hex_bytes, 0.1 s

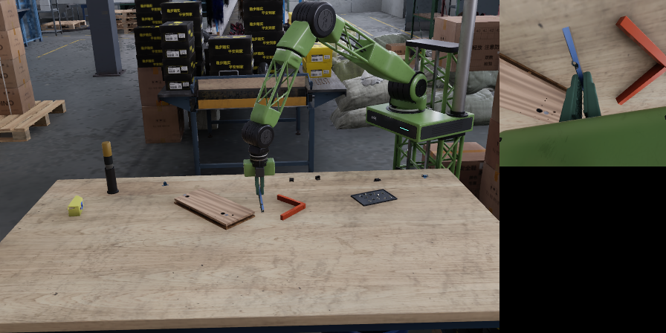R 12 797 1732, 1 100 1, 100 -1 6, 6. Base. Camera 845, -1 37 93, 100 3 0

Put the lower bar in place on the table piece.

81F6F58018047FC734FFF800800800
